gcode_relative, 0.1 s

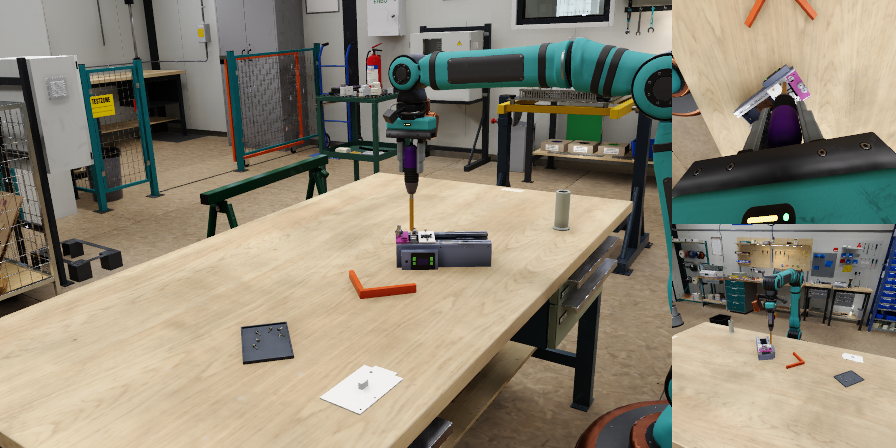R 726 -107 1016, 0 2 -100, 100 -1 0, 35. Base. Camera 182 1325 1361, 45 -84 -30, -89 -45 -5

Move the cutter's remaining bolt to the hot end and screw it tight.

G91 G1 X0.0 Y0.0 Z0.0 A0.0 B0.0 C0.0 S0.0
